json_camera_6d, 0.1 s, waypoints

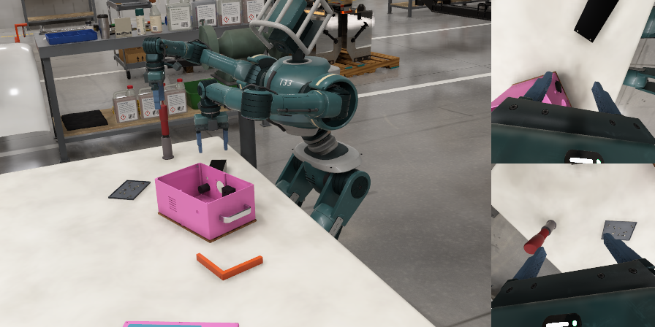R -321 -232 2119, 6 92 38, 1 38 -93, 110. L -113 -54 1959, 4 93 37, 98 -11 16, 77. Base. Camera 833, -5 -93 -38
{"right": {"position": [-0.321, -0.232, 2.119], "rotation": [0.998, -0.057, -0.008, 0.014, 0.377, -0.926], "gripper": 0.110}, "left": {"position": [-0.113, -0.054, 1.959], "rotation": [-0.190, -0.360, 0.913, 0.981, -0.111, 0.160], "gripper": 0.077}, "base": [0.000, 0.000, 0.000]}

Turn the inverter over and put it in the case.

{"right": {"position": [-0.322, -0.233, 2.119], "rotation": [0.998, -0.057, 0.000, 0.022, 0.378, -0.926], "gripper": 0.110}, "left": {"position": [-0.112, -0.042, 2.051], "rotation": [-0.002, -0.380, 0.925, 0.999, -0.044, -0.016], "gripper": 0.077}, "base": [0.000, 0.000, 0.000]}
